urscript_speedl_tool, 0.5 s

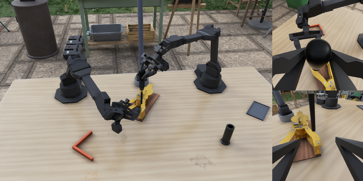R -3 786 895, 58 41 70, 78 -5 -62, 65. L 29 626 952, -63 64 -44, -57 0 82, 34. Camera 918, 0 60 80, 100 0 0

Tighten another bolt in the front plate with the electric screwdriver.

speedl(in_tool([0.000, 0.000, 0.000, 0.00, 0.00, -0.01]), a=5) # right
rq_move(6) # right
speedl(in_tool([-0.013, -0.035, 0.048, 0.04, 0.00, -0.03]), a=5) # left
rq_move(162) # left
